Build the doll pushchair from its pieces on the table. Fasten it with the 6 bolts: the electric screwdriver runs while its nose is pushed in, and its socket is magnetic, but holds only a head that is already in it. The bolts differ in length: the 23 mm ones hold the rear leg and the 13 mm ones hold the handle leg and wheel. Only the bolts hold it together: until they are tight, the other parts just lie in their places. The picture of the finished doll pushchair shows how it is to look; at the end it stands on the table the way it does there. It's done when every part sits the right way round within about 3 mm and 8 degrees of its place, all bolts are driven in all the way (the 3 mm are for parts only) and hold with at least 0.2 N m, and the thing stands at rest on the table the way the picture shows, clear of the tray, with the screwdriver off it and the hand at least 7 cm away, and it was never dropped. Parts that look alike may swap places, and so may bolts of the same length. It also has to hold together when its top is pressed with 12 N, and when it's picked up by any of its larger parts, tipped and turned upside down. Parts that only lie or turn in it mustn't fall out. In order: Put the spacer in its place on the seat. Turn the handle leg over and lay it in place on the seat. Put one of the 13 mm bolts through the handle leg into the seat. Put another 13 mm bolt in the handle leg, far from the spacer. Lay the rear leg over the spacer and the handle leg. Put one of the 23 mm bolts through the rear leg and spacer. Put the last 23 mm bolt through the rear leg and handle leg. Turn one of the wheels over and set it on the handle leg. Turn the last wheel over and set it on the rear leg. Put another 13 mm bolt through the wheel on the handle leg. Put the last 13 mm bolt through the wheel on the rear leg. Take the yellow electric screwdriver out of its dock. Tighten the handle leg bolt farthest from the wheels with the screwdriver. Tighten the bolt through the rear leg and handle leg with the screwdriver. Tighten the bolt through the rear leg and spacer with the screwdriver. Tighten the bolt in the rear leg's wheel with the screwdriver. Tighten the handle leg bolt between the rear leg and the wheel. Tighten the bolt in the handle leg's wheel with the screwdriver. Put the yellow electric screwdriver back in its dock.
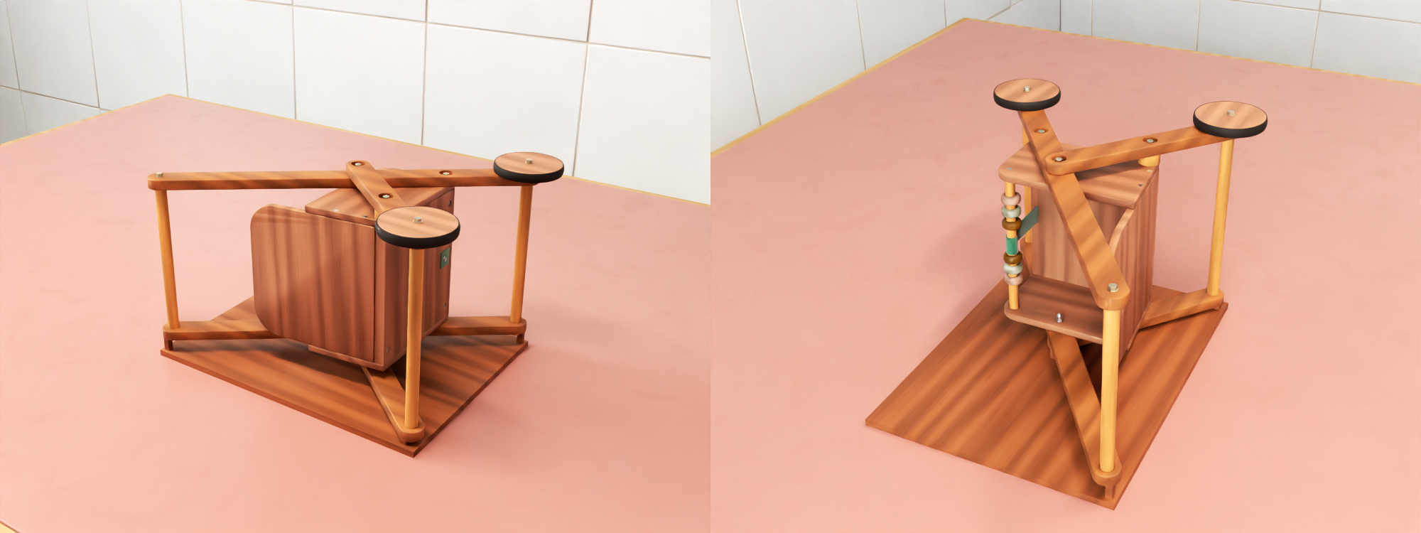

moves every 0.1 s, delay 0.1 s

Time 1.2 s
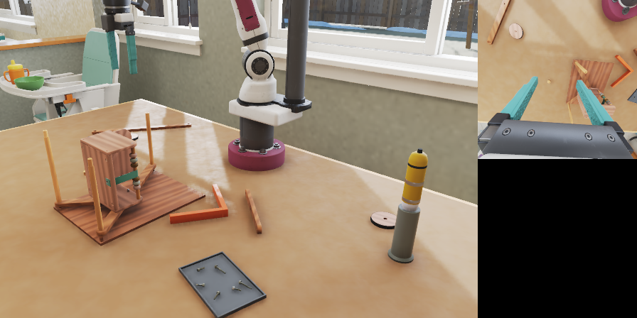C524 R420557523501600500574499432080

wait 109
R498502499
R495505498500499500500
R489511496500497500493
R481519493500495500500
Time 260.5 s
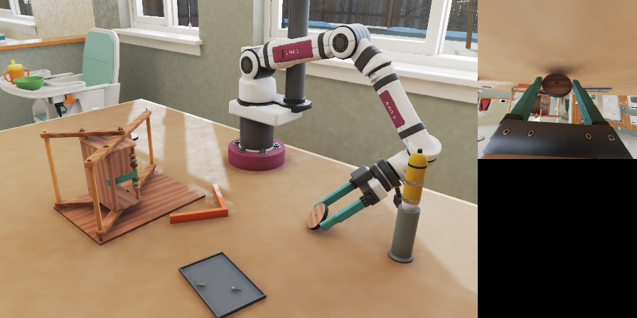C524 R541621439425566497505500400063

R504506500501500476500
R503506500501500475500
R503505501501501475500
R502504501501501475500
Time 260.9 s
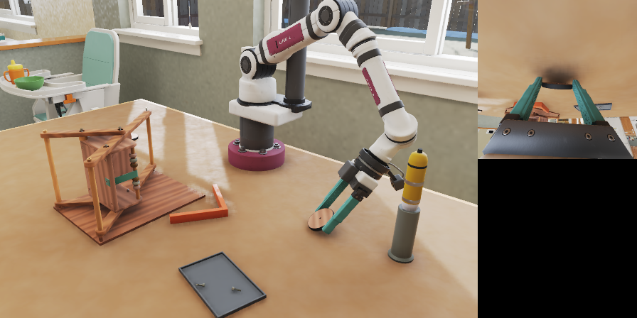C524 R543623439453588498505500400063

R502504501501500475500
R501503501501500476500
R501503500501501477500
R500502499500501480500
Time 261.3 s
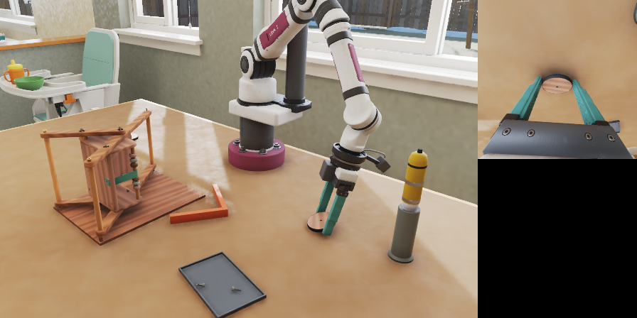C524 R544625439486599500504500400063

R500500499499500486500
R500499499499500491500
hold
hold
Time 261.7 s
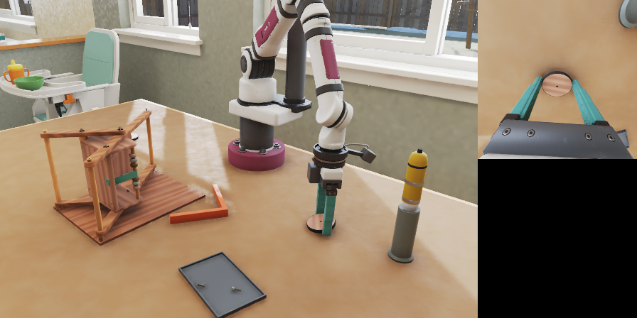C524 R544625439501600498504498400062

R500500500501500500500
hold
hold
R500500500500500500516
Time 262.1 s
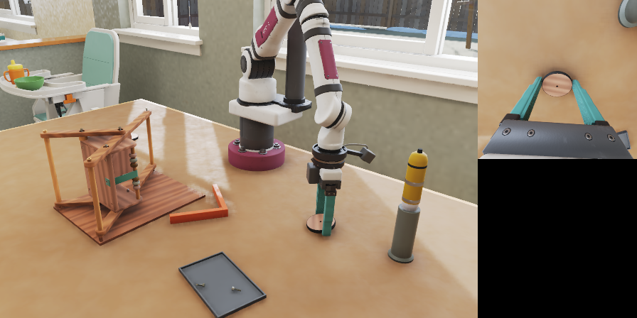C524 R544625439501600499504499400062

hold
hold
hold
hold
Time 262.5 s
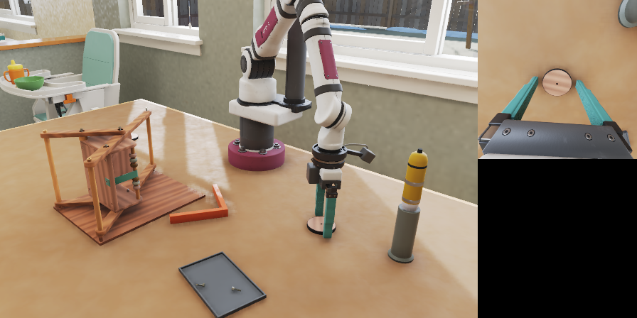C524 R544625439501600499504499400078

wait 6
R499498500
R499496500500499500500
R498493500500497500500
R498491500500496500500
R498491500500495500500
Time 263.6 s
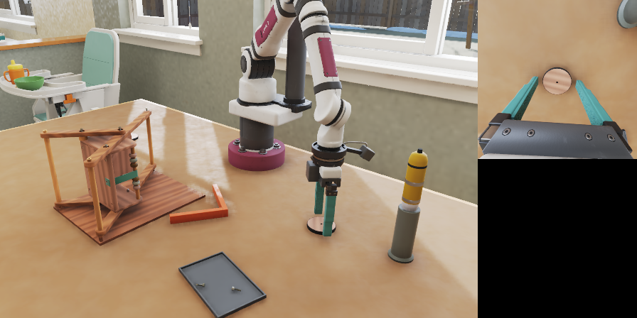C524 R543622439501600499507499400078

R498494499500495500500
R499497499
R500499500500499500500
hold
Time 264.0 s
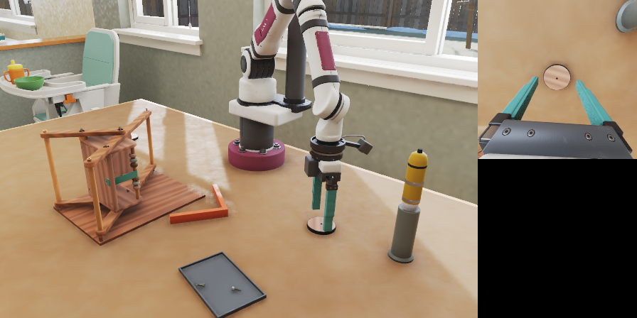C524 R542620439501600499512499401078

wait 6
R500501500
R501503501
R501505501
R501507501
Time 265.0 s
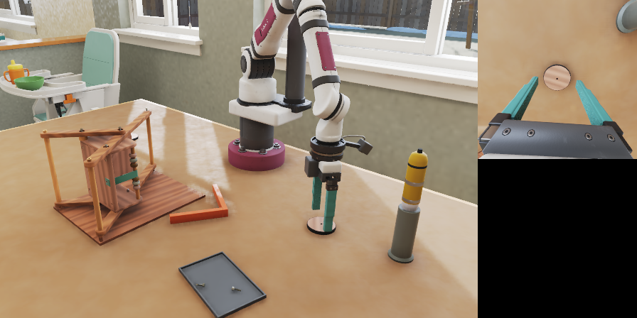C524 R543621439501600499512499401078

R501507500
R501506500
R500506500
R500506500
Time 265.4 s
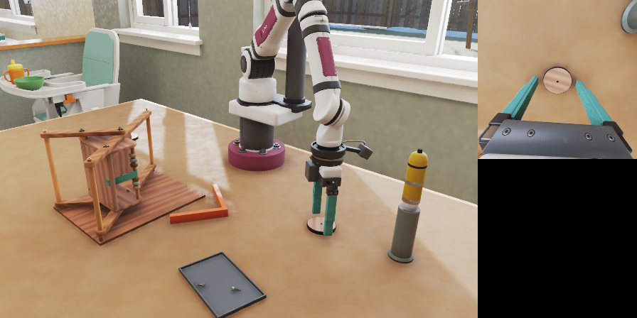C524 R543624439501600499512499401078

R500504500
R500503500
hold
hold
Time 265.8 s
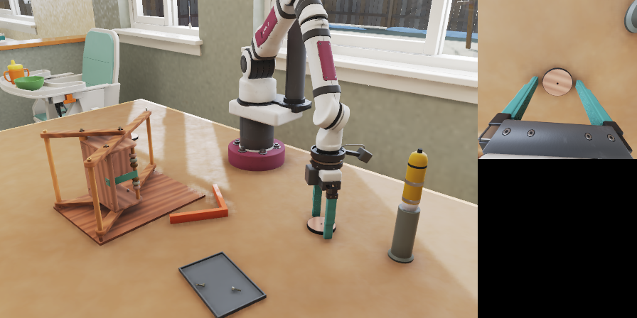C524 R543626439501600499512499401078

R500500500500499500460
R500500500500499500460
R500500500500500500460
R500500500500500500460
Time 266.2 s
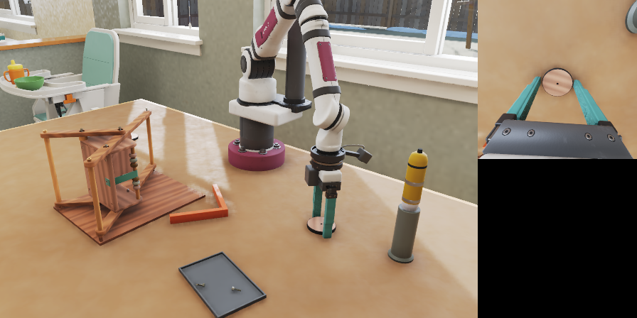C524 R543626439501600499513499401062

R500500500500500500490
R500500500500500500490
R500500500500500500490
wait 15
R500498500
R500495500
R500489500
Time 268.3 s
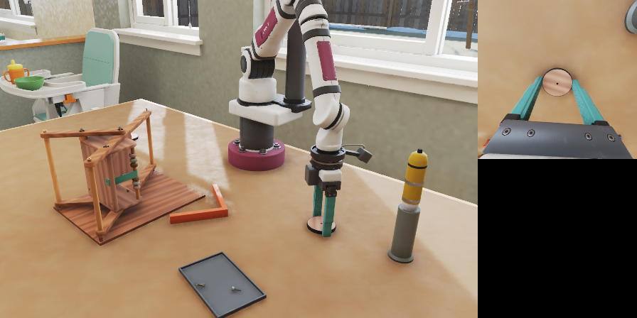C524 R543625439501600499513499401062

R499483498500501500500
R494479494500502501500
R488478489500503501500
R481478483500504501500
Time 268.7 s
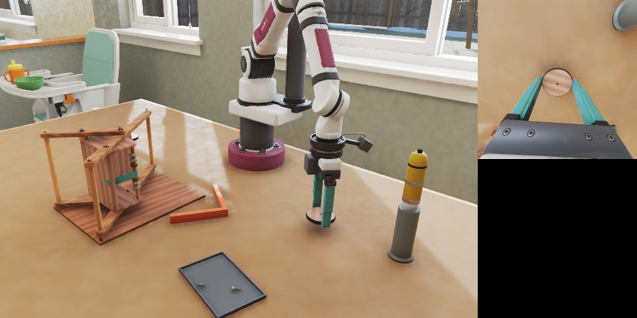C524 R539615436501600499510499400062

R475480478499505501500
R470481478499506502500
R469481479498507503500
R467480480498507503500
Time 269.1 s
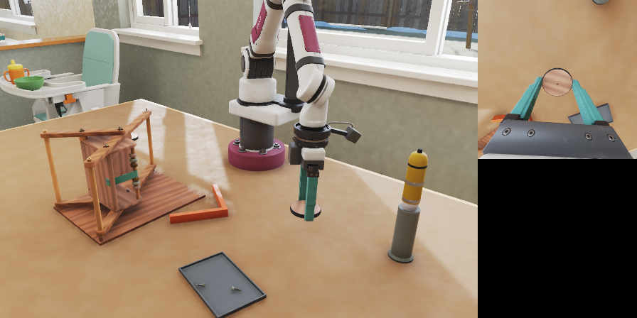C524 R529608427499600498502498400062

R465480481499506502500
R463481482499506502500
R462481484499507503500
R463482486499507503500
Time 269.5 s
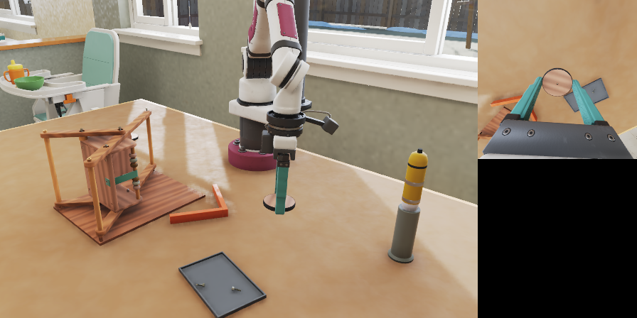C524 R514599420496600496492496400062

R464482488499507503500
R463482489499507503500
R461482490499507503500
R460483492499507503500
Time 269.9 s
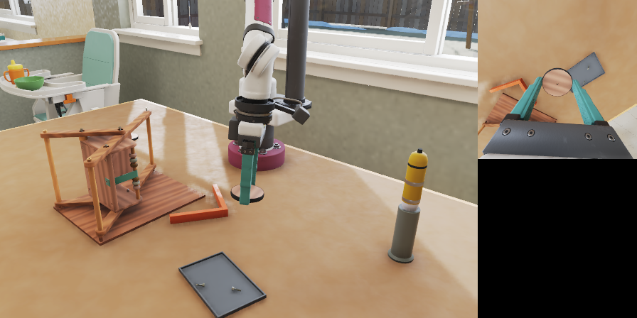C524 R498591415493600496482495402062

R460483494499507503500
R459483496500507503500
R459482498500507503500
R459482499500507503500
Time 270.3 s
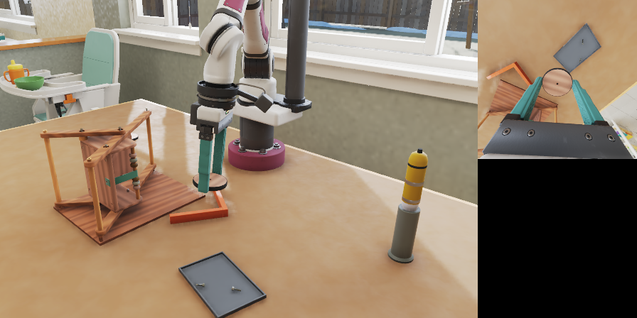C524 R480584413489599496472493404062

R460483500499508503500
R461484502500508503500
R461483504500508504500
R460484507500508504500
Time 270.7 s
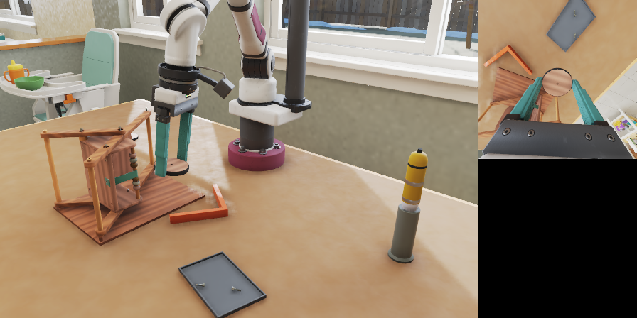C524 R463577413485599497462492408062

R459485509500508503500
R459487511500508503500
R460488514500508503500
R461489517500508503500
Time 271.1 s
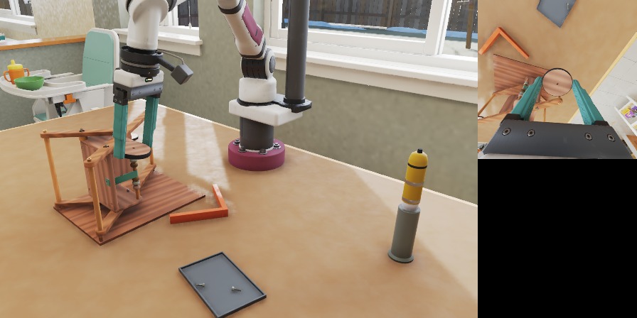C524 R444570419481598499450490414062

R462491518500509503500
R462495519500509503500
R462499521500509503500
R466503520500508503500
